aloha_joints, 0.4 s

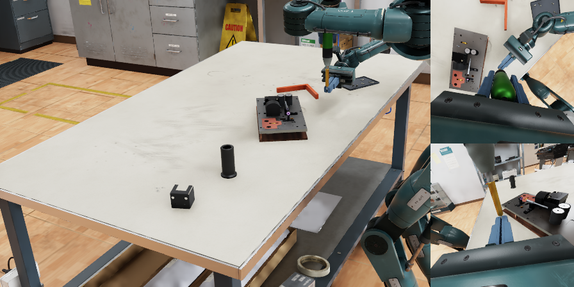R joints 41 50 -74 93 -29 45 -106, 408 -72 108, 0 98 -21, 100 0 0, 2. L joints 91 12 -80 100 -94 87 -152, 412 -66 284, 12 -22 -97, -86 -50 0, 34. Torso joints 407. Base. Camera -280 1661 776, 51 -75 -42, -84 -53 -7
[1.596, 0.206, -1.396, 1.737, -1.638, 1.521, -2.651, 0.31, 0.720, 0.875, -1.284, 1.616, -0.512, 0.788, -1.856, 0.01, 0.407, 0.000, 0.000, 0.000]

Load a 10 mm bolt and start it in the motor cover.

[1.605, 0.198, -1.408, 1.747, -1.665, 1.532, -2.443, 0.00, 0.719, 0.875, -1.281, 1.617, -0.509, 0.788, -1.857, 0.00, 0.407, 0.000, 0.000, 0.000]
